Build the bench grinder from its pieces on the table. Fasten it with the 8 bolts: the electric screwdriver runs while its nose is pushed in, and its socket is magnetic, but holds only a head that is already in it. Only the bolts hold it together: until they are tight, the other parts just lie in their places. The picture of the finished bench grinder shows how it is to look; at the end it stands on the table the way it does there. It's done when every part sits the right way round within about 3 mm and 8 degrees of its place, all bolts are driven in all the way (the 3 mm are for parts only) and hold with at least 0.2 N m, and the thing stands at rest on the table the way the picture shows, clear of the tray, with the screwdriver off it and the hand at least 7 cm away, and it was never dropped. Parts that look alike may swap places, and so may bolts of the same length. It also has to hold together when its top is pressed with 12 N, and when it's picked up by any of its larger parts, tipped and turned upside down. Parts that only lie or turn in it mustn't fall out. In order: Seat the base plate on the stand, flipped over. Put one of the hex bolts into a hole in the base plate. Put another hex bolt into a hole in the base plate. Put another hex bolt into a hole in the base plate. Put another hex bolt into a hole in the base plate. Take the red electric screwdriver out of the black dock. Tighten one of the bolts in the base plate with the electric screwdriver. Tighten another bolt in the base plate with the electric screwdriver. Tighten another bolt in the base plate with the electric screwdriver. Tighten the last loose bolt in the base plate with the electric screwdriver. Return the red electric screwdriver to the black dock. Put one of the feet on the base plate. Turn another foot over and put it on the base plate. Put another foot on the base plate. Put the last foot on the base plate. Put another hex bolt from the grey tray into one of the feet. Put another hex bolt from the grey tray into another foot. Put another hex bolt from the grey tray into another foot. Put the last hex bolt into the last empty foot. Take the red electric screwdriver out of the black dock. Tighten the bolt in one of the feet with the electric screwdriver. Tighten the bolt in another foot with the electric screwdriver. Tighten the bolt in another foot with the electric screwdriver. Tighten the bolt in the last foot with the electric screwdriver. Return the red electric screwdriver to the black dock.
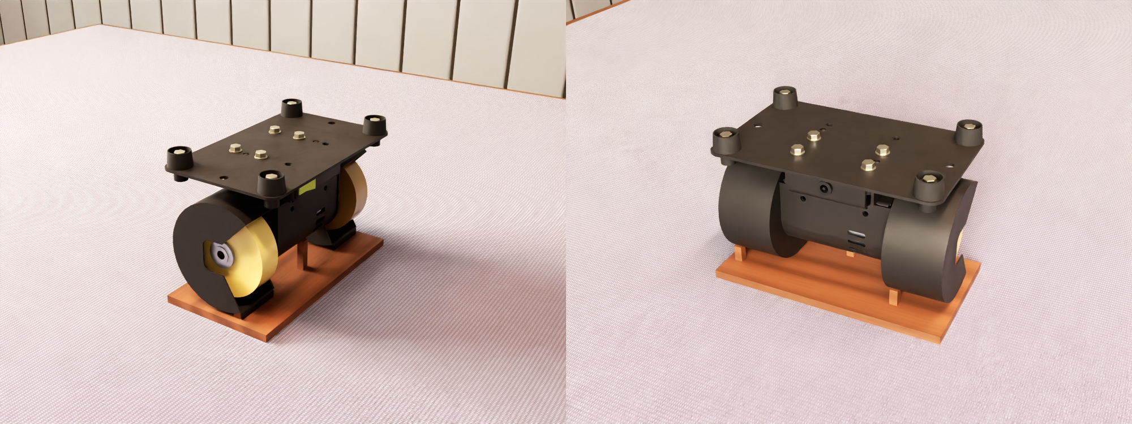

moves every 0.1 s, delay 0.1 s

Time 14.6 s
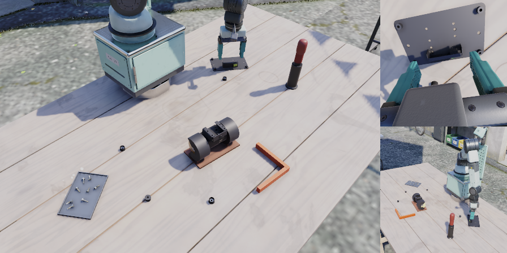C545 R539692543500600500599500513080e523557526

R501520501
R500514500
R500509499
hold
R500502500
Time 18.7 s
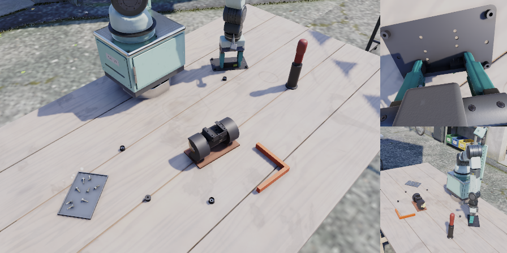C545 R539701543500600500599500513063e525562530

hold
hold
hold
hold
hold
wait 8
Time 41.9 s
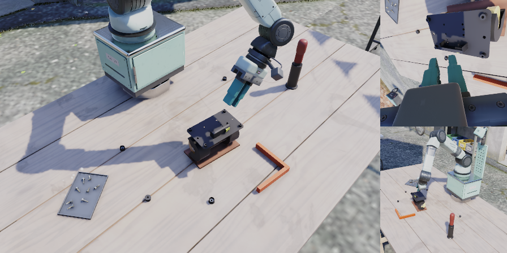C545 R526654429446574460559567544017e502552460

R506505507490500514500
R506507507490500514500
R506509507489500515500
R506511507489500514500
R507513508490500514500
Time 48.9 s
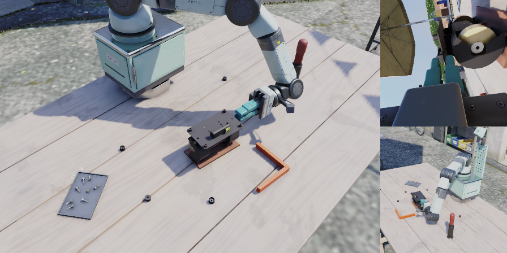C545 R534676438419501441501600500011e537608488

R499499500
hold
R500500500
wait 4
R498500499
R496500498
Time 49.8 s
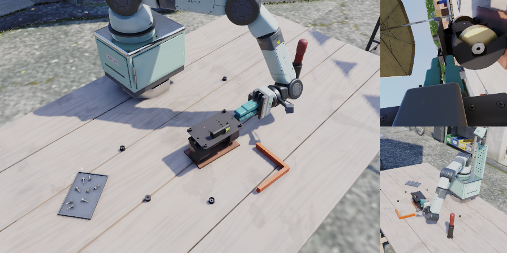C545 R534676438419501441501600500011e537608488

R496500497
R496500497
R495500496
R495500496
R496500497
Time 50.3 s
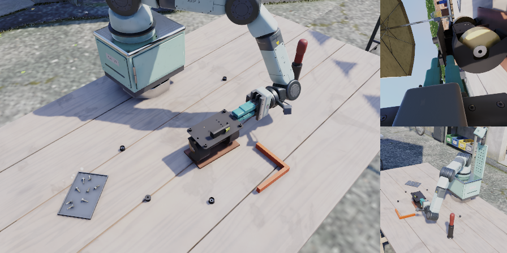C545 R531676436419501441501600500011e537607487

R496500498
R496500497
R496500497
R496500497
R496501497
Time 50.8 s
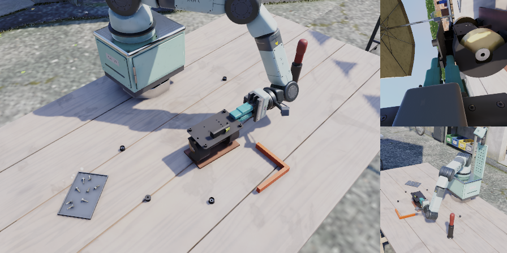C545 R529676435419501441501600500011e537606486

R496501497
hold
hold
hold
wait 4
R500500500500499501489
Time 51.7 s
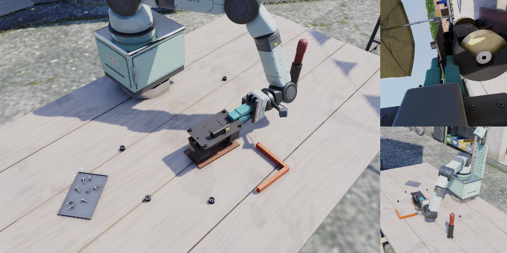C545 R528676434419501441501600500011e537606486

hold
R499500500500500500500
hold
R500499500
hold
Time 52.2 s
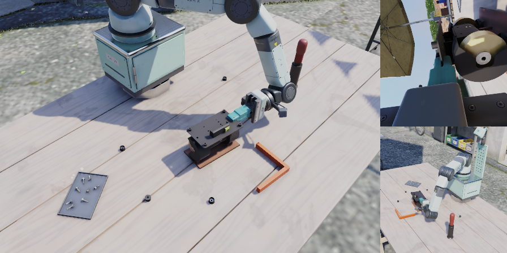C545 R528676434420501440500600501002e537606486

hold
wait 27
R500498500
R500495500
R500490500
R500481500
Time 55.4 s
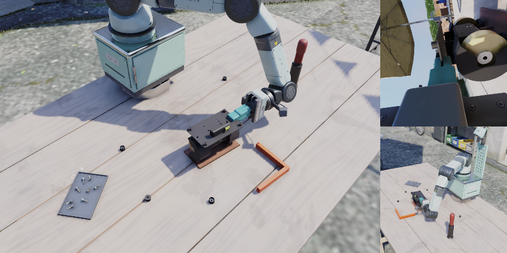C545 R528675434420501440501600501002e537603486

R500475500499500501500
R501472499
R501476500
R500482500
R500489500
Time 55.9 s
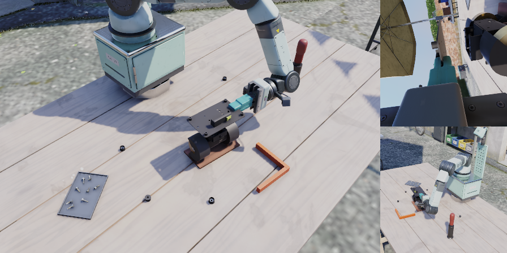C545 R528663434420501440501600500002e536593487

R500494500
R500497500498500500500
R500499500492500496500
R500500500486500491500
R500500500478500485500
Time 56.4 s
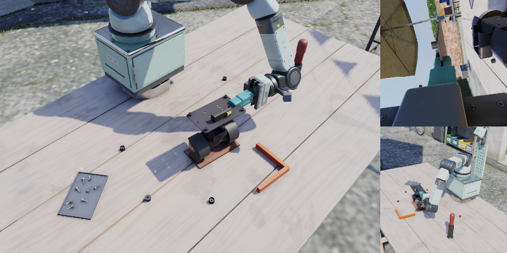C545 R528661434420500441505600493002e536592488

R500500500473500482500
R500500500472500481500
R500499501471500481500
R500499500471500481500
R500499500471499480500
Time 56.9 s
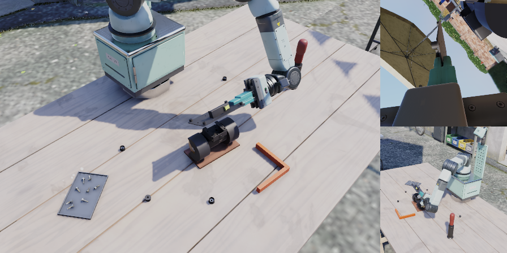C545 R528661434419500441538577448002e537593493

R500499500471499480500
R500499500471500480500
R500499500471500481500
R501499500471500481500
R500500501471500481500
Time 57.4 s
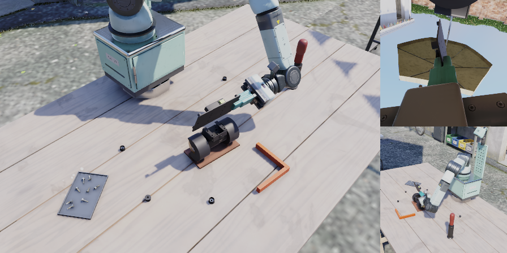C545 R528661434420500440558523422002e538595500

R500500501471500480500
R500499500471500480500
R500499500471500480500
R500500500471500480500
R500499500471500480500
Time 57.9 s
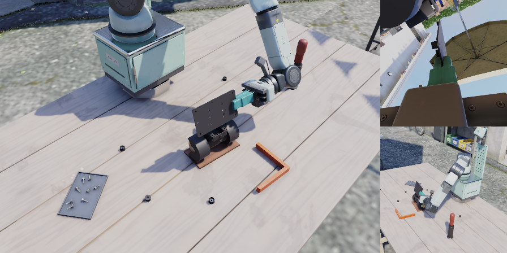C545 R528661434420500441554458427002e539598506

R500499500471500481500
R500499500470500481500
R500499500470500481500
R500499500471499480500
R500500500471499480500e500511517
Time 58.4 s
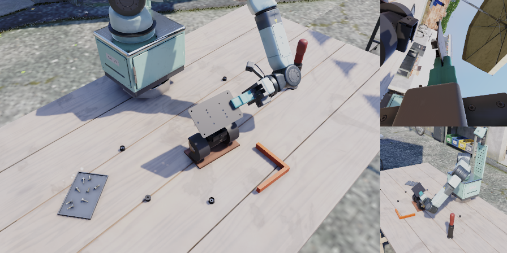C545 R528661434419500441528412462002e539602513

R500500500472500481500
R501499500478500485500
R500499500485500490500
R499502501492500496500
R498505501
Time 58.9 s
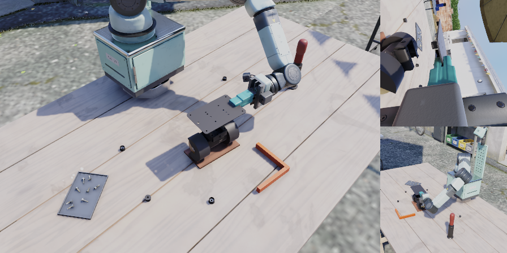C545 R528661434420500441500400499002e539607518

R498510503
R497514504500500500500
R496515505
R496513504
R497510503
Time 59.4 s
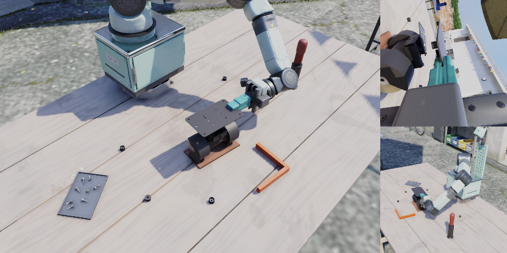C545 R526667436420500441500400500002e539611518

R498506502
hold
hold
R500500500
hold
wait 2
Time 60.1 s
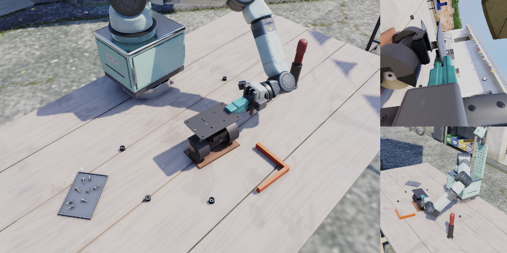C545 R526670436420500441500400500002e539612518

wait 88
R500501500
R500504500
R500507500
R500509500
R500507500
R499505500
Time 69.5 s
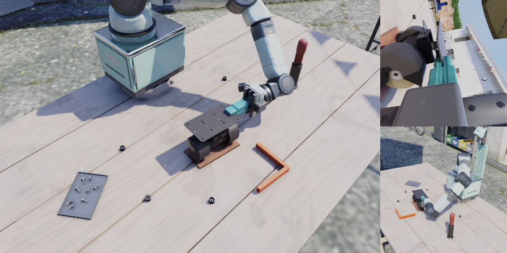C545 R526673436420500441500400500002e539615518

hold
hold
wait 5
R500500500
R500501500
R500502500
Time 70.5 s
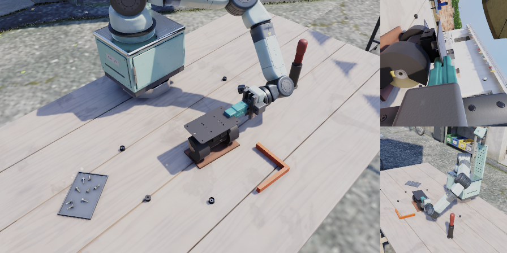C545 R526674436420500441500400500002e539616517

R500503499
R500504499
R500504500
R500503501
R500502500
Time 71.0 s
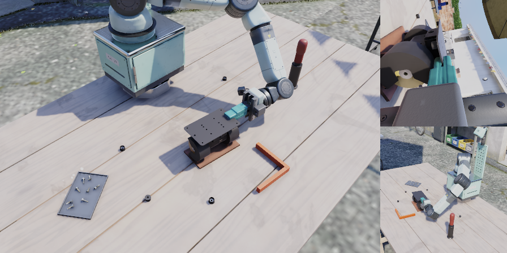C545 R526676436420500441500400500002e539618517

R500502500
R500499500
hold
hold
R500500500
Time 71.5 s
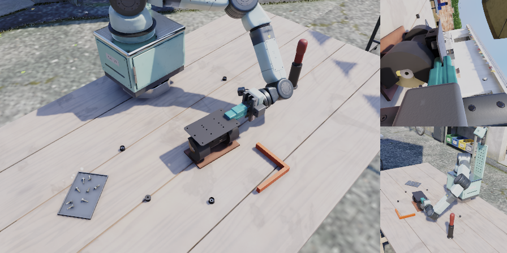C545 R526676436420500441500400500002e539618517

hold
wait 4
R500499500
hold
hold
R501499499
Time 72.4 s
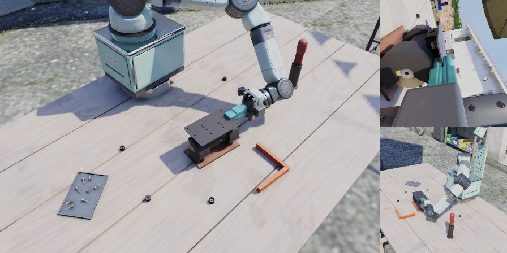C545 R526676436420500441500400500002e539618517

hold
R501499499
R501499498
R501499498
hold
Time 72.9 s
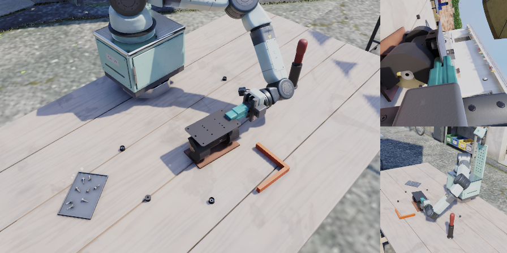C545 R526676436420500441500400500002e539618516

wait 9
R500500499
hold
R500501500
R500501500
R500502500
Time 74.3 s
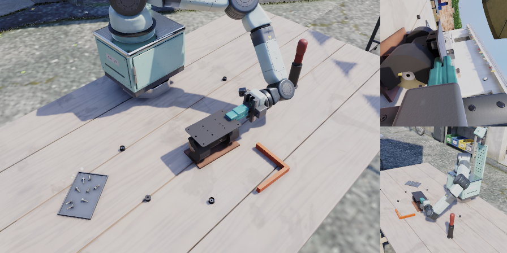C545 R527677436420500441500400500002e539619516

hold
hold
R500501500
hold
hold
R500500500500500500500
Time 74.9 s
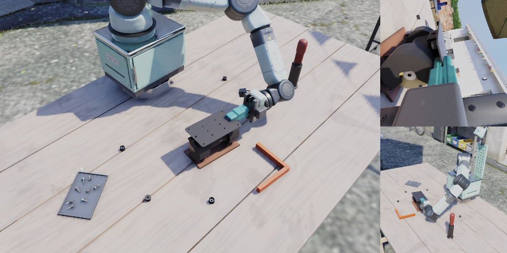C545 R527677436419499441500400500002e539619515

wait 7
R500500500500500500514
R500500500500500499506
hold
R500502500
R500499500
R502499501
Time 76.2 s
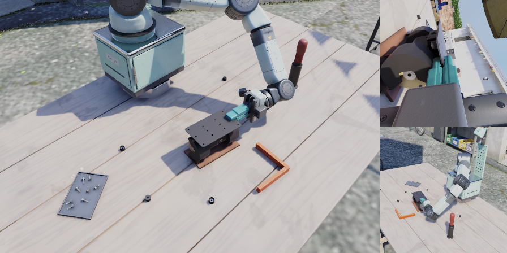C545 R527677436419500441500400500005e539619516

R504500502
R507501505
R509500507
R510500507
R509500506
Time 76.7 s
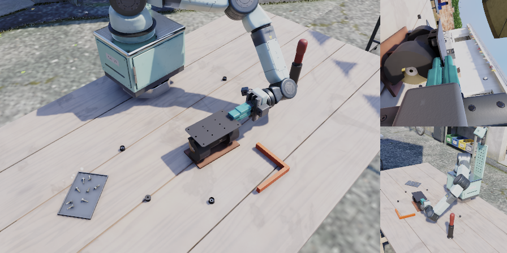C545 R530677438419500441500400500005e539619516

R507500505
R505500504
hold
R501500501
hold
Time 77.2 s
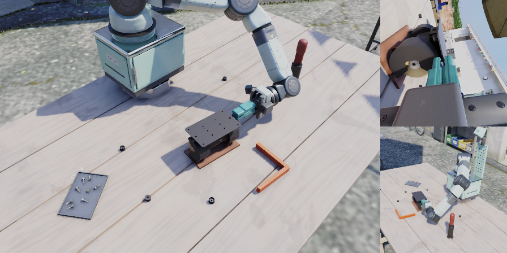C545 R533677440419500441500400500005e539620516

hold
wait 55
R501500501
R502500501
R504500502
R505499503
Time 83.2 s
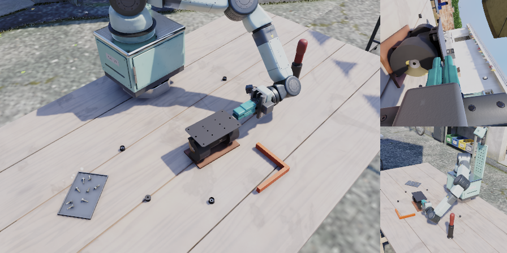C545 R534677441419500441500400500005e539620516

R504495503501500499500
R502489501502501498540
R498480497503503497540
R493472492504504495540
R487466487504504493540
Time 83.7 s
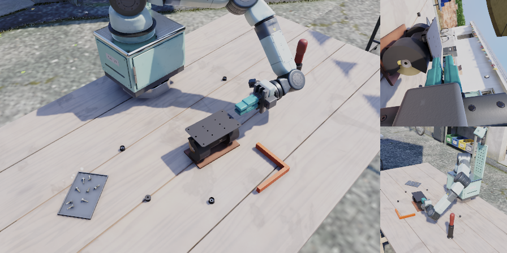C545 R533669440418506444495400496022e539610516

R482461484505505491540
R479458482506506490540
R477459482506506489540
R475461481506506489528
R472462480506507488500
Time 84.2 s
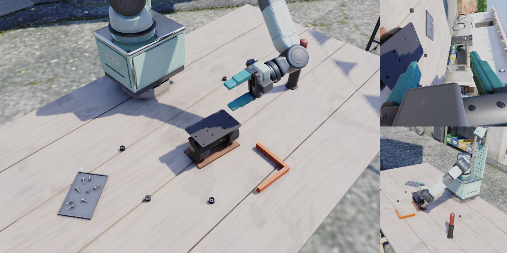C545 R522648430416528454476404487093e536581510

R470465479506507487500
R467468479506507486500
R465471478506508486500
R464477479506508486500
R460480478505508485500
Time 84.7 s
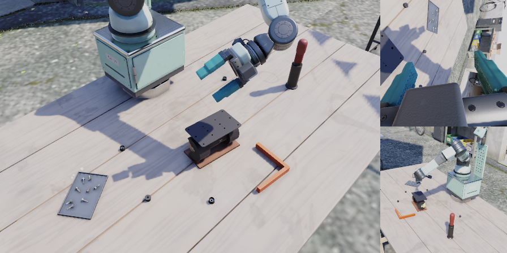C545 R504631418421553470450415481093e523555498

R458486479505508484500
R456492478504509483500
R455499480504508483500e469477473
R453505481504508483500
R452510482503508484500
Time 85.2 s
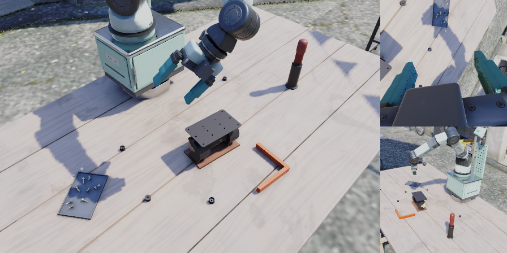C545 R480629407438577487425436484093e505541483

R454515485502508484500
R454520486501508484500
R456525488501507485500
R456529489501507485500
R458531491500507486500
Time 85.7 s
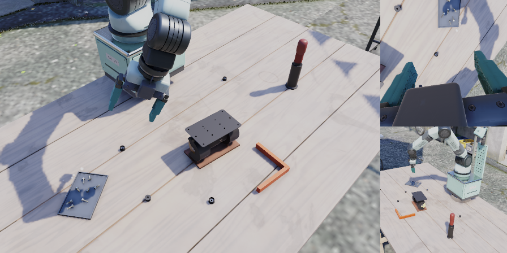C545 R456640399461592498408461494093e488537465

R460534493500507486500
R463535494500506487500
R463537495499506488500
R465539496499505489500
R467541497499505489500
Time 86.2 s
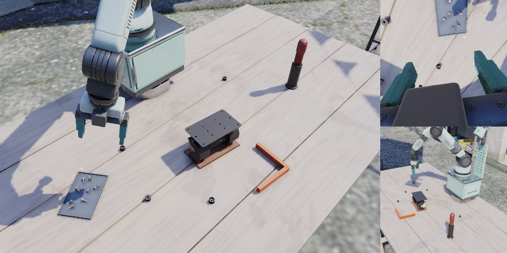C545 R436660396483598501402483505093e467543447

R471540498499505490500
R473538500499504491500
R477533499498503493500
R482526499498503494500
R489517500499502496500
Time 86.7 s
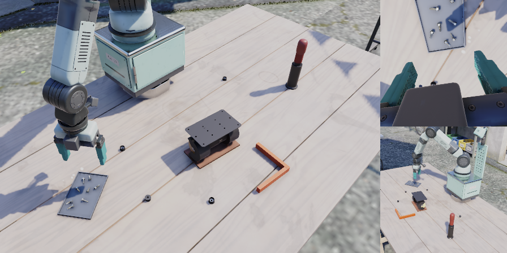C545 R423679395498600500401498513093e446552435

R493510500500501498500
R497504499
hold
hold
hold
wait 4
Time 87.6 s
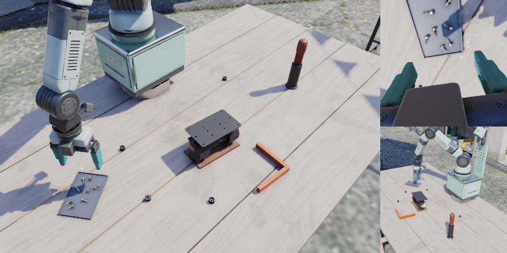C545 R421681395500600500401500514093e443554434

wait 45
R500501500500501500500
R500501499500502500500
R499500497500504500460
R498500495500508500460
R498501492500511500460
R498502490500514500500
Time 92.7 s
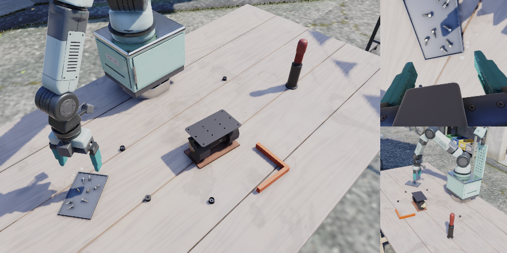C545 R420681393500600500403500522087e444556433

R497502489500516500460
R496503488500517500465
R496504488500517500500
R497504488500518500500
R497505487499518500500
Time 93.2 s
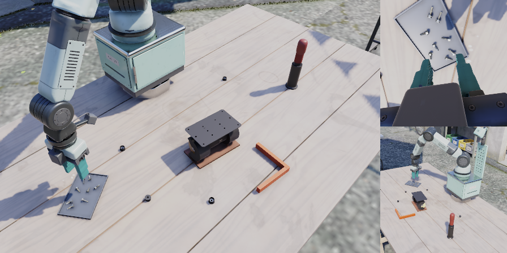C545 R419683387500600501414500551030e447561429

R497506487499519500500
R496507487500519500500
R496508487500518500500
R496508489500516500500
R498507491500514500500
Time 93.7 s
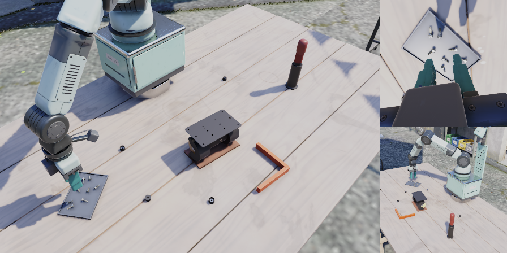C545 R417687380500600500436500577030e449569425

R498505492500511500500
R498503494500507500500
R498502497500504500500
R499501499499502500500
hold
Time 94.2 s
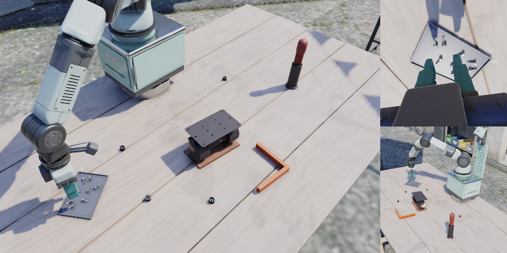C545 R416689377500600500448500586030e449572424

R500500500
hold
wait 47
R500500500500501500500
R501500501500502500500
R501500502501505500500
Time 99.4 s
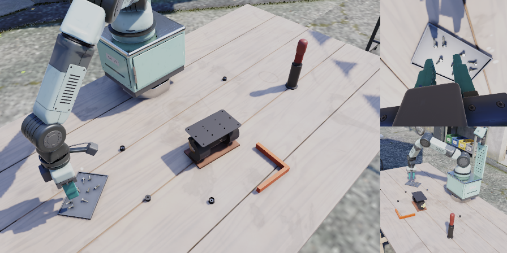C545 R416689377500600500449500586030e450572424

R501500503501509499500
R502500504500512499500
R502500505500515499500
R503500506501518499500
R503500507501519498500
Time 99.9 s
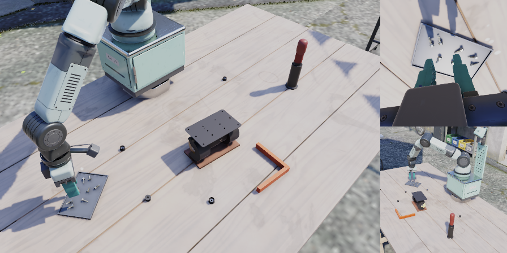C545 R417689379502600500468500595030e451572424

R504500507500520498500
R503499507500520498500e507498501
R503500507500519498500
R503500507500519498500
R503500506500519499500
